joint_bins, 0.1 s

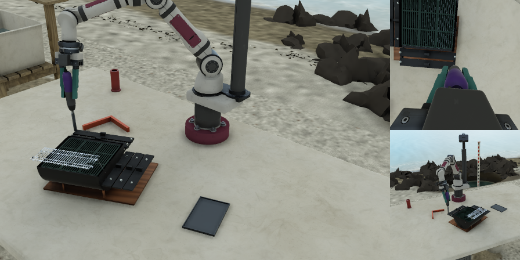R joints 38 33 76 -7 78 -91, 419 -257 231, 23 12 -97, 43 -90 -1, 29. Camera 1178 902 839, -68 -55 -49, -64 77 1

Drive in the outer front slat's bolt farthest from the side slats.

128 128 129 128 127 128 0
